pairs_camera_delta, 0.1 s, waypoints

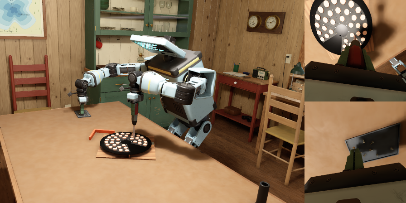R -513 76 2008, -6 96 29, -37 -29 88, 2. L -101 63 1595, -6 96 29, 45 -23 86, 32. Base. Camera 719, 6 -96 -29

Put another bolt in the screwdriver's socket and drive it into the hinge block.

R: position x=+0 y=+1 z=+0 rotation rx=+0.0 ry=+0.0 rz=+0.2 grip=-2 | L: position x=+0 y=+3 z=+1 rotation rx=+0.3 ry=-0.1 rz=+0.5 grip=-32 | base forward=+0 left=-1 turn_left=+0.0
